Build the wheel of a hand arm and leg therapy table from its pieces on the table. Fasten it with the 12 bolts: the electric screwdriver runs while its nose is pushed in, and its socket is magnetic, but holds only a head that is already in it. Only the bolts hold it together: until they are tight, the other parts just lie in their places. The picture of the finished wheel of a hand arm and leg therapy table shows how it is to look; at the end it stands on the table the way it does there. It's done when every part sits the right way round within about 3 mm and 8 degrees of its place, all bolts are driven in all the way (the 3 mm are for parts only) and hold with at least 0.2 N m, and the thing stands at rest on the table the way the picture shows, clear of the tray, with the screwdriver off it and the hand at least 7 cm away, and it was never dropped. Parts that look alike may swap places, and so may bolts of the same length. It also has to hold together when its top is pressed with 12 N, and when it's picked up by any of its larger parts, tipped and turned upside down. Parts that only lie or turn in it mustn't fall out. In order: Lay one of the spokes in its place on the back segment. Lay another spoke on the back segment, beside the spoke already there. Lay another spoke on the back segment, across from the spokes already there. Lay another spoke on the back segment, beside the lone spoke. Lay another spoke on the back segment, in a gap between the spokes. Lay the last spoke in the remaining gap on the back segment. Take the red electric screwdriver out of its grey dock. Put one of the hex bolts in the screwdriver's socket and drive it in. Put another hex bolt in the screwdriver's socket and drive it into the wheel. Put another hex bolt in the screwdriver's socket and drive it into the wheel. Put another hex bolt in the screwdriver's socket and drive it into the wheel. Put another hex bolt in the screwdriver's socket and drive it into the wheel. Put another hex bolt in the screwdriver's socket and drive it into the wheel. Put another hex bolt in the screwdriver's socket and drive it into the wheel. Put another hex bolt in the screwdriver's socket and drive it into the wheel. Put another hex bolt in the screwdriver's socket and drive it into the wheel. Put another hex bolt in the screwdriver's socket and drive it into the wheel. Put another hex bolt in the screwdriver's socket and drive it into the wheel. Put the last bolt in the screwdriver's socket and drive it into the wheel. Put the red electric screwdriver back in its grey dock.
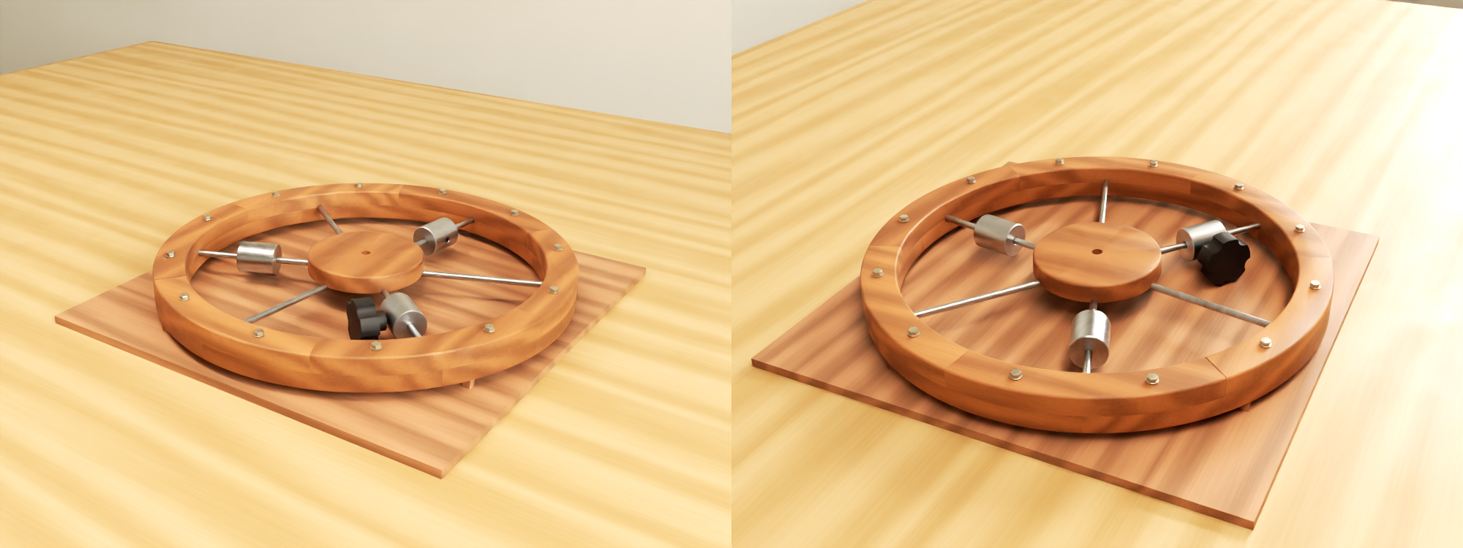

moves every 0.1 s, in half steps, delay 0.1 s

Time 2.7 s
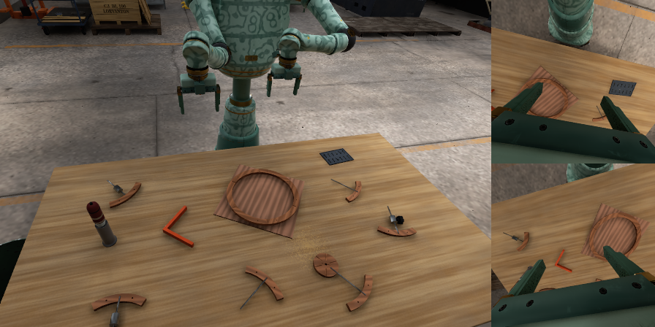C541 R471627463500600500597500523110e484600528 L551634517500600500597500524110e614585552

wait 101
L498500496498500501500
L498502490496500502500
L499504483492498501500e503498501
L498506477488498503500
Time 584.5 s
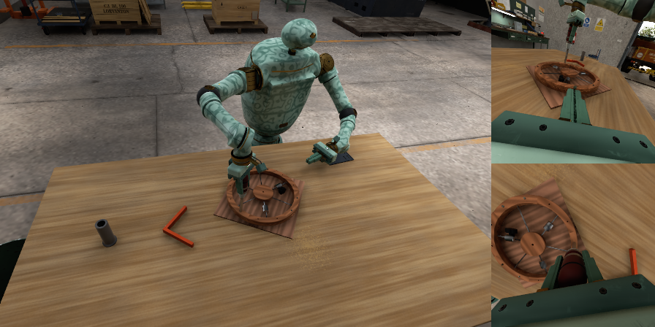C541 R512677418509599494449500414035e476626486 L587698484417509445444500583002e661691580

hold
hold
hold
hold
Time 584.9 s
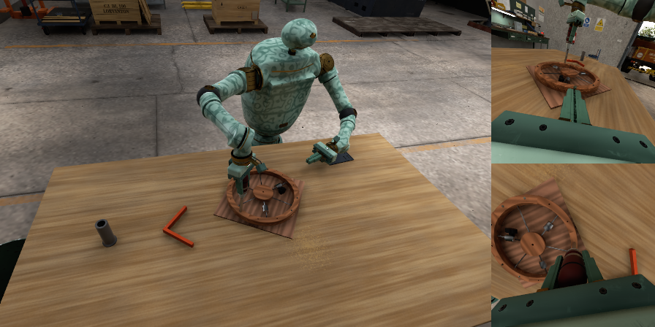C541 R512677418509599494449500414035e476626486 L587698484417509445444500583002e661691580

hold
hold
hold
hold
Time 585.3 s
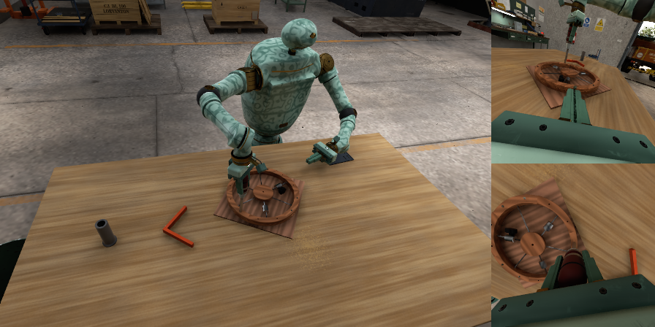C541 R512677418509599494450500414035e476626486 L587698484417509445444500583002e661691580

hold
hold
hold
hold
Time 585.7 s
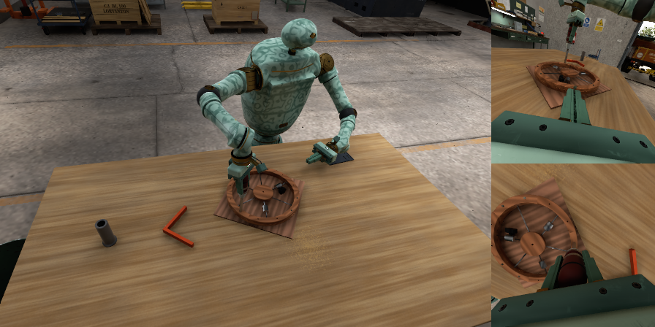C541 R512677418509599494449500414035e476626486 L587698484417509445444500583002e661691580

hold
hold
hold
hold
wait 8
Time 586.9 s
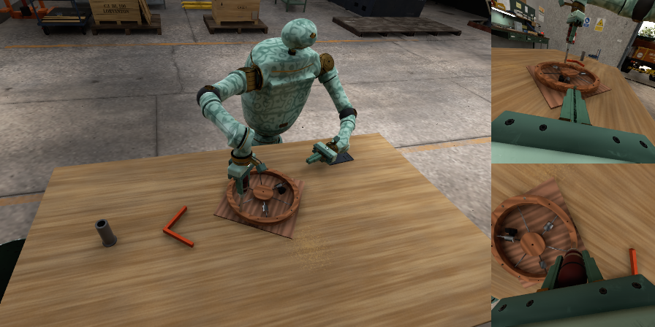C541 R512677418509599494449500414035e476626486 L587698484417509445444500583002e661691580

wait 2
R498502501500498500500
R498496501500496500500
R498490501500496500500
R498484501500496500500
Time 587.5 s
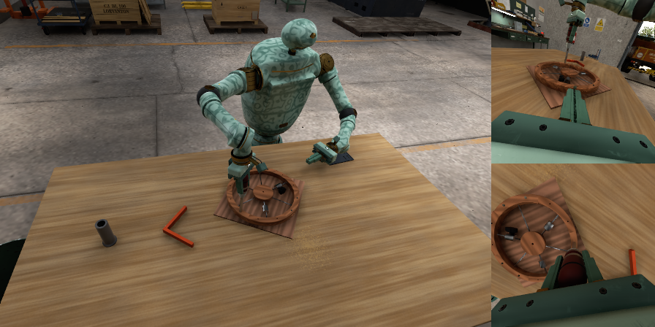C541 R512677418509599495451500413035e476626486 L587698484417509445444500583002e661691580

R499482503
hold
hold
R500498500
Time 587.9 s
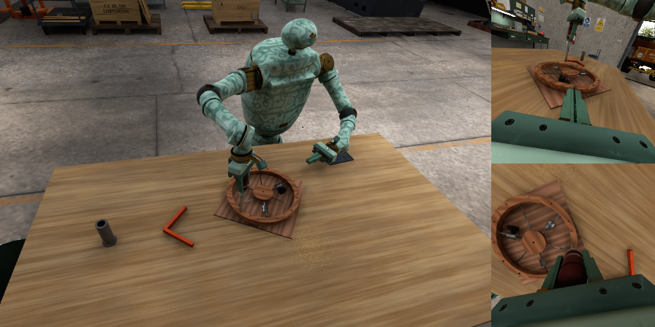C541 R512675418509599495452500412035e476625486 L587698484417509445444500583002e661691580

hold
hold
R502492504
R502484505
R509474511500502500500
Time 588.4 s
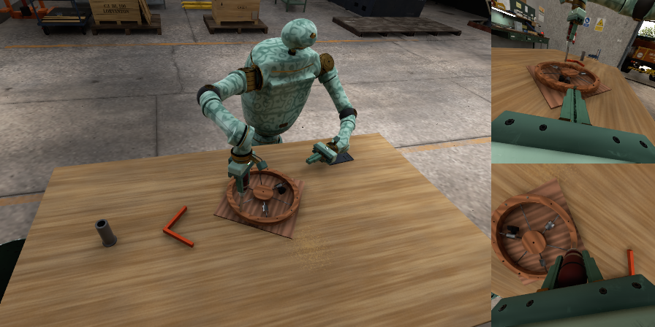C541 R512674418509599495452500412035e476625487 L587698484417509445444500583002e661691580

R523466521500504500500
R539464533500510500500
R554468546500516500500
R565474556502518499500
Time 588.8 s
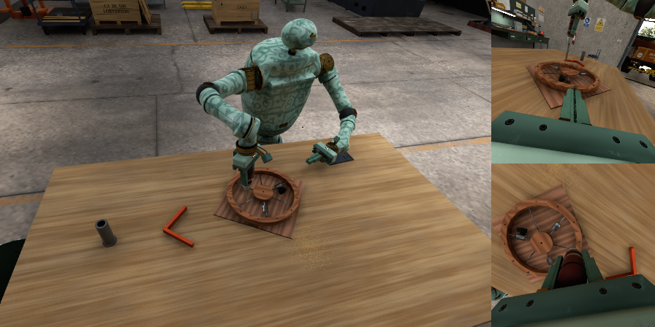C541 R517669422509599494448500414035e475623487 L587698484417509445444500583002e661691580

R575478563502520499500
R581480567502522499500
R581482567500522500500
R578484566500522500500
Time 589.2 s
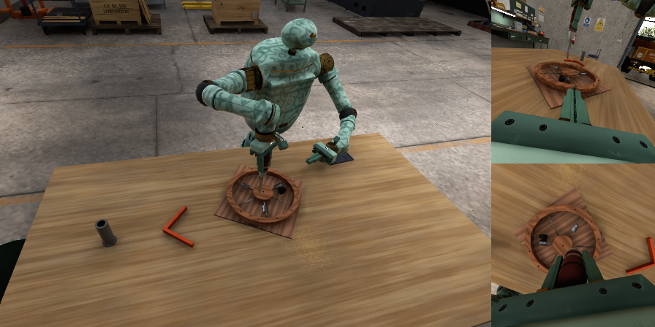C541 R533664435508599493436500423035e476621487 L587698484417509445444500583002e661691580

R577482568502524499500
R579482572502524499500
R580480569500522500500e541480488
R577482568500522500500
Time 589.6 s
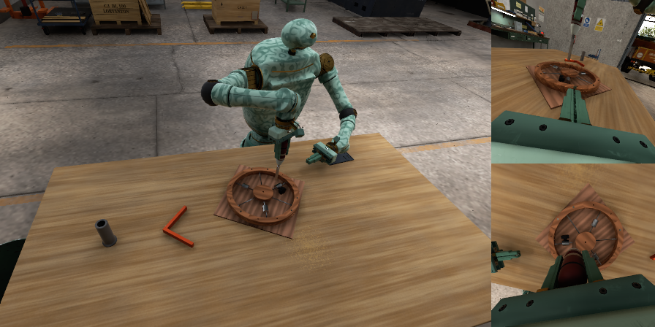C541 R552661451506599492422500437035e484618484 L587698484417509445444500583002e661691580

R575484569502522499500
R574486570502522499500
R575482569499522498500
R578482570499522498500
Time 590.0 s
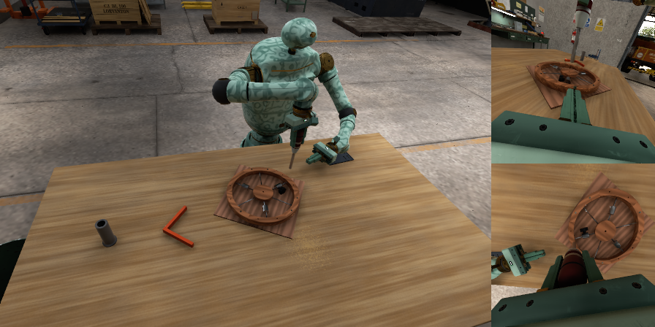C541 R568658466505599491413500451035e496615481 L587699483417509445444499583002e661691581

R576486566500520500500
R569496554502514499500
R554506541502510499500
R535510528500506500500
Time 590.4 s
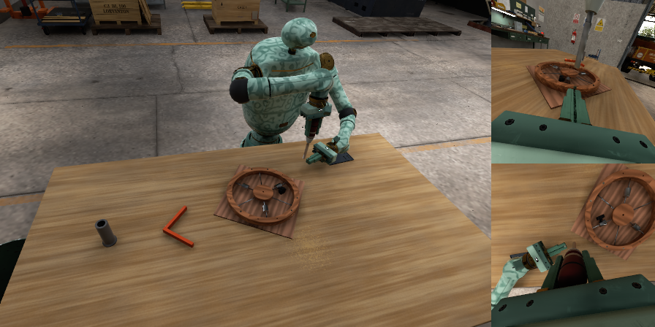C541 R584656479504600491407500463035e512613480 L587698484417509445444500583002e661691581

R519510518
R509508511
hold
hold
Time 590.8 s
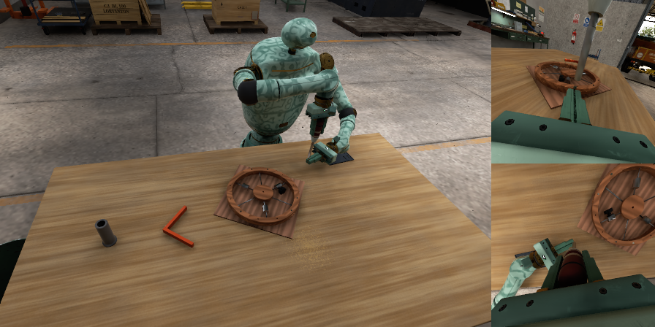C541 R588659483503599490406500465035e515614480 L587698484417509445444500583002e661691581

hold
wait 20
R501500502
R502506504
R502508504
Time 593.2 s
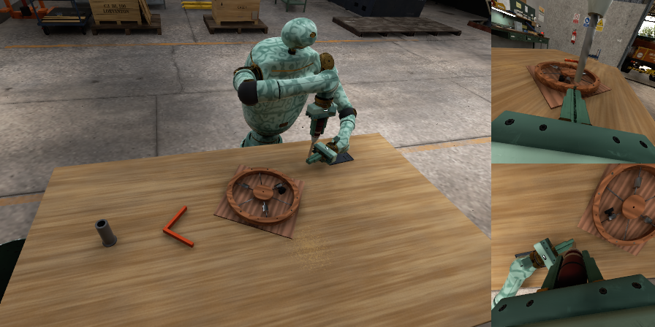C541 R588659483503599490406500465035e515615480 L587698484417509445444500583002e661691581

R501508502
R500506500
hold
R499500503500492500500
